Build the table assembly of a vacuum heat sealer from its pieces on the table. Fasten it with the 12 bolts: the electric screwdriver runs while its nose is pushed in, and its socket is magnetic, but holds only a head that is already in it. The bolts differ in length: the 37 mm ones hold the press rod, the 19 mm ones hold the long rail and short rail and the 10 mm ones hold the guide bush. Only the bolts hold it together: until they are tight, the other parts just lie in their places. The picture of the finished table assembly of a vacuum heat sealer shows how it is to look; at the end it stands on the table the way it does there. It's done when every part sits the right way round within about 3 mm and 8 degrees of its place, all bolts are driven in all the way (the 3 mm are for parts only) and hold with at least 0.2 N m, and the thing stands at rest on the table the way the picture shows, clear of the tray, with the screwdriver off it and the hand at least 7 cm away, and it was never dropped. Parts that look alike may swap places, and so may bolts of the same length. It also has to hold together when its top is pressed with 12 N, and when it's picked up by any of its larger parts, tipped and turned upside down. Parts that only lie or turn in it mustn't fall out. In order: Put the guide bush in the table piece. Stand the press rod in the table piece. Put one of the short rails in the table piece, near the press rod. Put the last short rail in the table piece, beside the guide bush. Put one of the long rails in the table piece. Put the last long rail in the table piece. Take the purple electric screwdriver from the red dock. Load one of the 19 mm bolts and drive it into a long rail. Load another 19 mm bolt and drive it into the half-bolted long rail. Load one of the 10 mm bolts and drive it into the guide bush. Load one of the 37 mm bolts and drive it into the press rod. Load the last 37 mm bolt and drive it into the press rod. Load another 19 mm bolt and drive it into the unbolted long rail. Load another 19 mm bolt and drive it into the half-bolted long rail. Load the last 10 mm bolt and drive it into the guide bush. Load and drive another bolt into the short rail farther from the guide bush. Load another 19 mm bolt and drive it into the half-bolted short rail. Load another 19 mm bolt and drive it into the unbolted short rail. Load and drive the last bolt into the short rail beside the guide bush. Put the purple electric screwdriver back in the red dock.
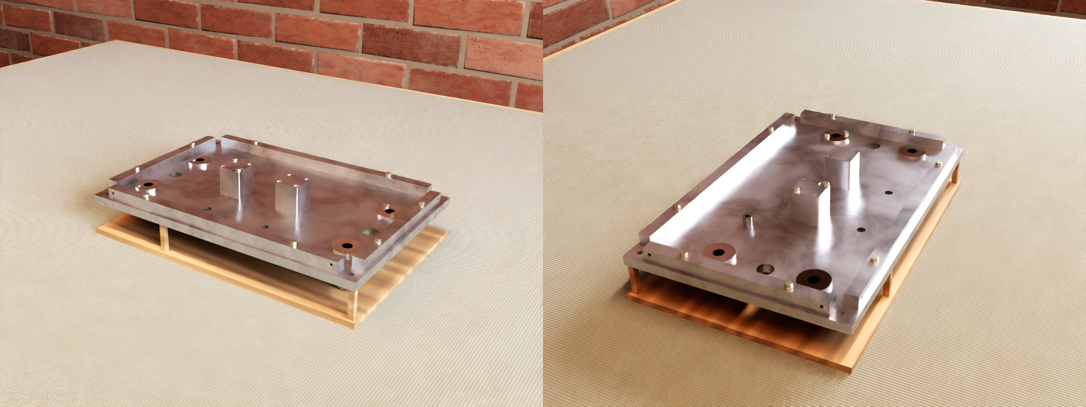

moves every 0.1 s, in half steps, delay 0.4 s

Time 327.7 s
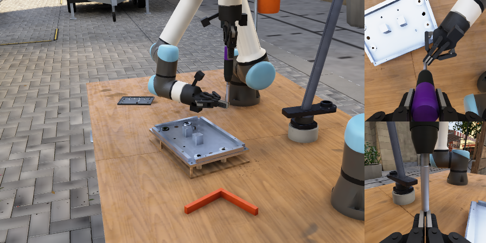C522 R535629605585511449448500414001 L538585603500600500491500600031

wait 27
R500500500500500498514
R500500500500500498506
hold
hold
hold
hold
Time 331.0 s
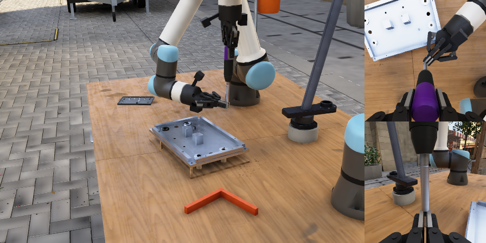C522 R535630605585510449448500414017 L538585604500600500481500598031

hold
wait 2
R494498503
R485498508 L500496500
R472500518504500501500 L500492500
R460502530509500505503 L500490498
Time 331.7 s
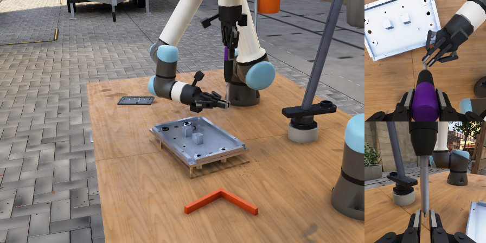C522 R535629605585510449448500414012 L538585604500600500481500598031

R446506546519502507503 L499490496500498500500
R438510559530504510496 L499492490500494500500
R431514568538506515500 L496496474500486500500
R428518575545508518500 L494502454500478500500
R428520577545508518500 L488512431500468500500
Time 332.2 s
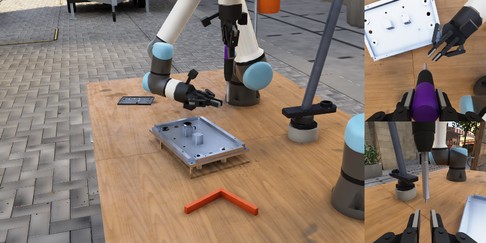C522 R528630610585515449448503415015 L538584603500600500481500598031

R428520577545510518500 L486518411500460500500
R426518579545514520500 L486522399500454500500
R426516577545516520500 L486520399498452500500
R424516579543518522500 L486520401498454500500
R424518579543518522500 L487520407498456500500
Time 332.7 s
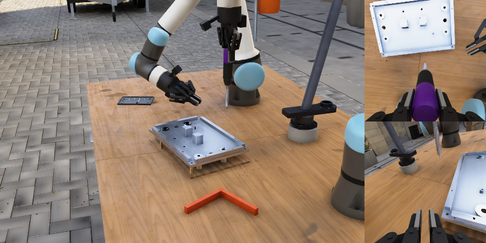C522 R509634629577544453439526425011 L536585591500600501461499592031

R424518579542520522500 L488522413498458500500
R424518579540522523500 L487522421498462500500
R424518579538524525500 L491522439498472500500
R424518577536526527500 L494520460498482500500
R422516578534528528500 L497514480498490500500
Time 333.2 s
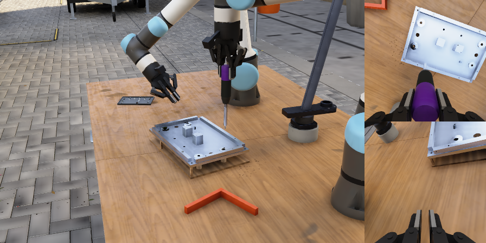C522 R488639651559573465422539450011 L533592565500600501426499567031

R424514577532528528500 L499508494
R422516580532528530500 L500504500
R424516575528528530500
R431516570524528529500
R442514561522524525500
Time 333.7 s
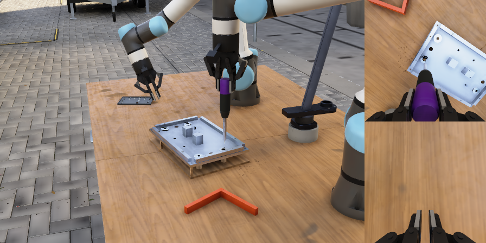C522 R467643673533592480406530483011 L531597553500600501414500552031

R458510544517518520500
R473506526510510515500
R488502512
R497500505503502504500
R500500500
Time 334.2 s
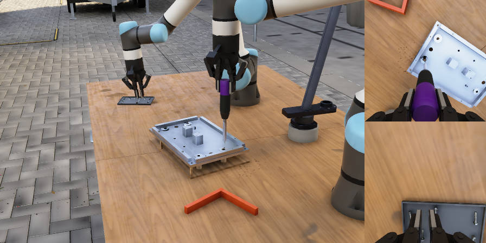C522 R449647692508600497401508512011 L531598553500600501414500552031

hold
hold
hold
hold
hold
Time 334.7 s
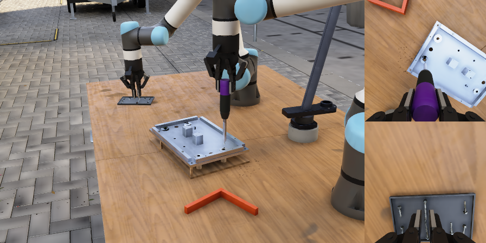C522 R447648694503600500401503516011 L531598553500600501414500552031

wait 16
R500504500500498500500 L500502500
R500508500 L500504498
R500512500500498500500 L500504498
R500510500500498500500 L500504500
R500510500500498500500 L500506500
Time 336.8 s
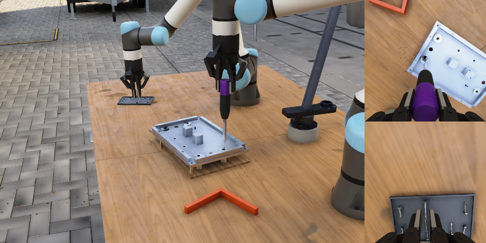C522 R447648694503600500401503516011 L531598553500600501414500552031

R500510500500498500500 L500506500
R500510500 L500506500
R500510500 L500504500
R500510500 L500504500
R500508500 L500506500
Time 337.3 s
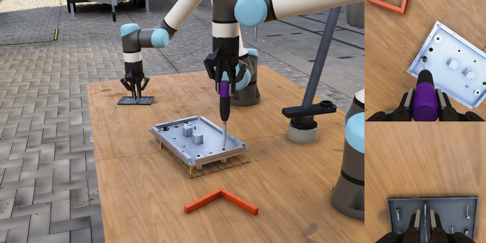C522 R447650694503600500401503514011 L531599552500600501414499552031

R500506500 L500508500
R500506500 L500506500
L498504500
R500500500500498500497
L500502498
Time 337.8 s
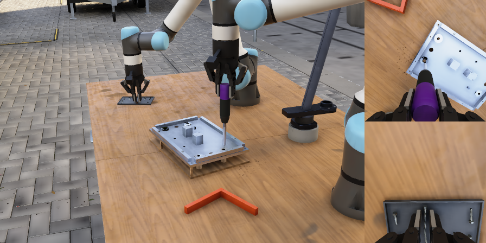C522 R447653694503600500401503513011 L531601552500600501414500552031

hold
L502502498
L502502500
L502502502
R500500498
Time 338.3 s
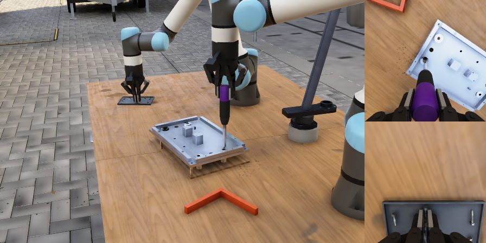C522 R447654694503600500401503512005 L530602552500600501414500552031

R499500496 L500502502
R499502496 L498502502
hold
L498504500
L500506498
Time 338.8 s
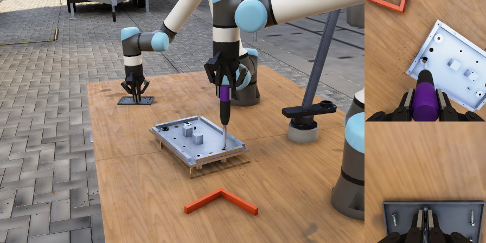C522 R447654694503600500401503512005 L531602553500600500414499552031

R500502498500500500495 L500508498
L500508500
L500510500
hold
hold
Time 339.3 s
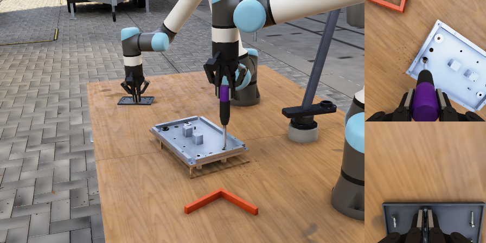C522 R447654693503600500401503512005 L531603553500600500414500552031

hold
hold
hold
hold
hold
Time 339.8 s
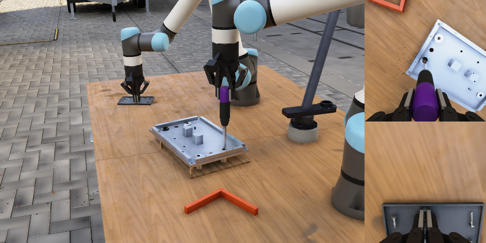C522 R447654693503600500401503512002 L531603553500600500414500552031

hold
hold
hold
hold
hold
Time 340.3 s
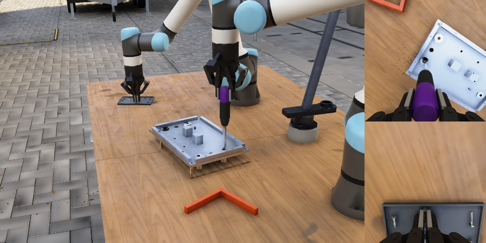C522 R447654693503600500401503512002 L531603553500600500414500552031

hold
hold
hold
hold
hold
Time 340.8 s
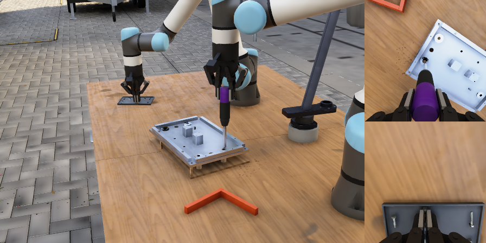C522 R447654693503600500401503512002 L531603553500600500414500552031

R502500500
R502494500 L500506500
R502486498500500498500
R509476491497498496500 L500506500
R521472479493492491500 L500506500
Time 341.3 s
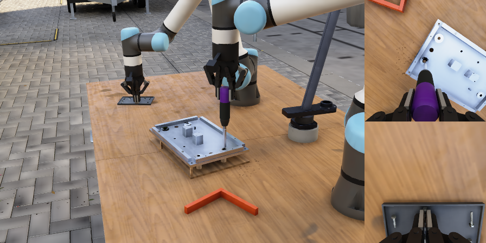C522 R447654693503600500401503512002 L531603553500600500414500552031

R539470462488486484500
R555474448483480478500 L500506500
R564480437480476474500
R567486432478476471500 L500506500
R575486427474474471500
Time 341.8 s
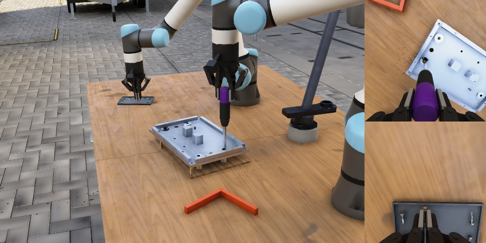C522 R448650692505600499401505511002 L531604553500600500414500552031

R577484427470474472500
R575486427468476472500
R571488428468478474500 L500506500
R572486425466478474500
R576484425466478474500
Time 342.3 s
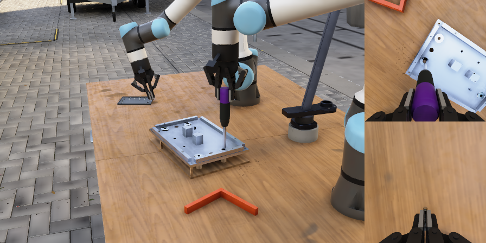C522 R466644674529594484405527485002 L530604553500600500414500552031

R578484422462478475500
R574486425462480475500
R573486427460482477500
R571484428461484479500
R572484425461486479500 L500508500
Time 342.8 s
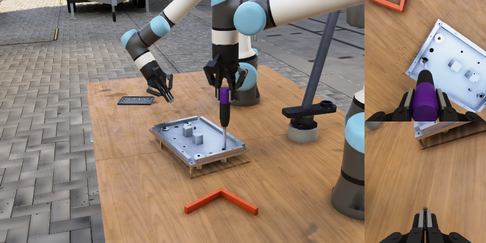C522 R487640653555577468419539455002 L530604553500600500414500552031

R572484425459488479500
R571484428457490480500
R569484430459492479500
R571484430459494479500
R573484427457496482500
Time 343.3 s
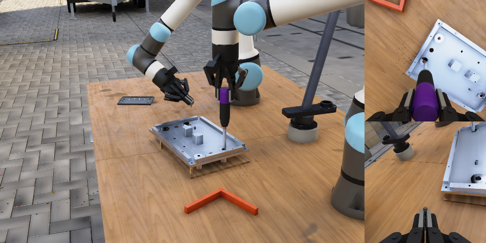C522 R506636633574552457437532430002 L530604553500600500414500552031

R562486437462498485500
R551488448468500486500 L500508500
R537492463476500489500
R523496477485500492500
R511498488
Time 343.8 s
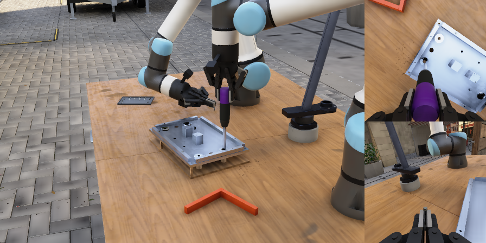C522 R526631613584520450447512416002 L530604553500600500414500552031

hold
hold
L500508500
hold
hold
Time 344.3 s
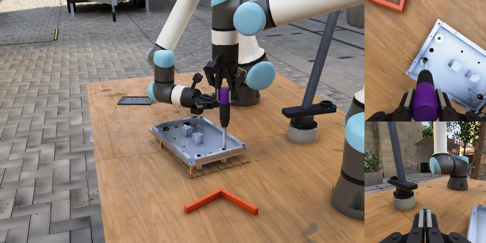C522 R535629604586503449449500414002 L530604553500600500414500552031

L500510500
hold
hold
L502510500
hold
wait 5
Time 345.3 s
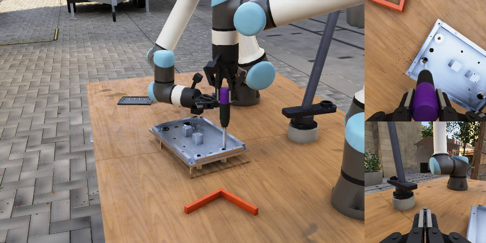C522 R535629604586503449449500414002 L531604553500600500414500552031

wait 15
L500508500
L500504500
L502496502
L503488508
L505478523
L506466546
L507458568
L510458583
L513456591
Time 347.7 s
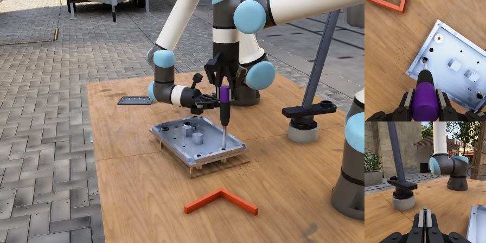C522 R535629604586503449449500414002 L531603553499600499414500552031

L511456593
L511458595
L511460595
L513460595
L512464587
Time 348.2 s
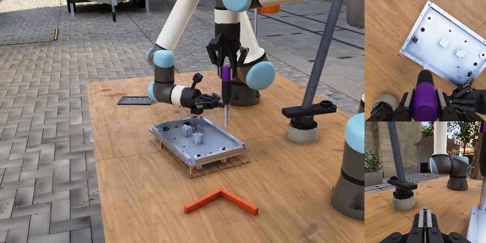C522 R535629604586503449449500414002 L534592574500600500414500552031

L510474569
L507484552
L504494528
L499500510
hold
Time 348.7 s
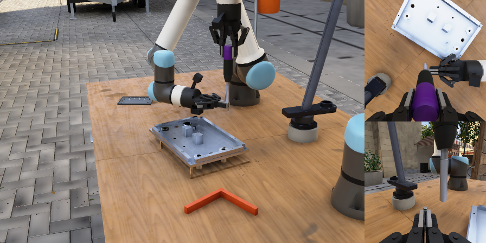C522 R535629604586503449449500414002 L537582599500600500414500552031

L500500500
hold
hold
hold
hold
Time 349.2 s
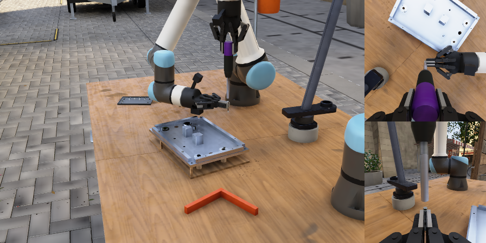C522 R535629604586503449449500414002 L538581604500600501414500552031

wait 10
L500500500
L500504498
L500506498
L500506500
L500508500
L500508500
L500506500
L500504500
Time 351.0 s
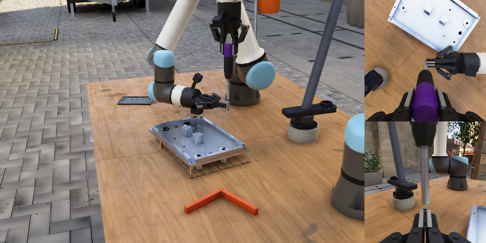C522 R535629604586503449449500414002 L538582604500600501414500552031

L500504500
L500504500
L500504500500522500500
L502504498500552500500
L504504497500570500500
